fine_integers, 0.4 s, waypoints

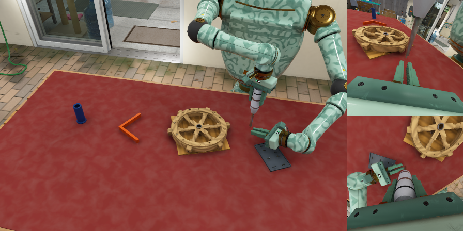R 448 78 223, 1 0 -100, -34 -94 -1, 37. L 455 104 53, -27 -92 -29, -96 29 0, 9. Base. Camera 1419 131 985, -67 -29 -68, -39 92 -1
44824,7842,22262,-30893,5420,-66,3695,45451,10419,5347,11737,-15710,8670,911,0,0,0

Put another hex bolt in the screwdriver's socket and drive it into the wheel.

48079,2983,23717,-30886,5432,-74,2698,47189,13088,4692,16139,-17155,7713,1211,0,1,0
